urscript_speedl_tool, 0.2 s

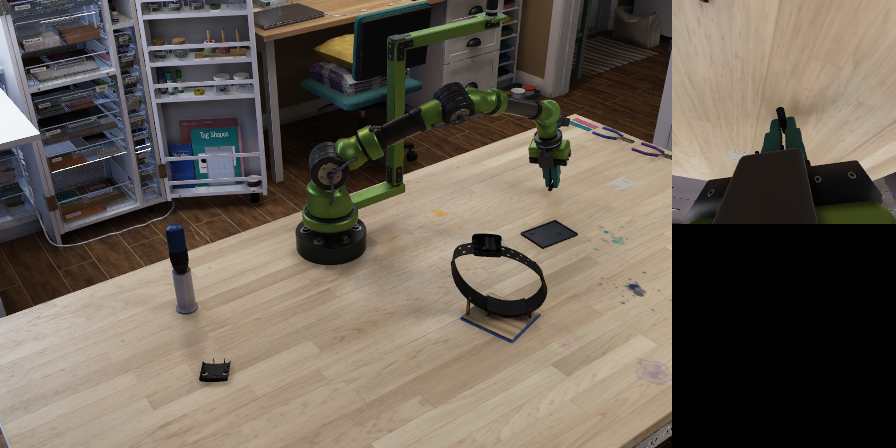R 546 955 1783, 23 96 16, -87 13 48, 10. Camera 1757, -1 52 86, 100 3 0

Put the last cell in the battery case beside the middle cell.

speedl(in_tool([0.102, 0.000, -0.102, -0.07, 0.03, -0.72]), a=5)
rq_move(233)
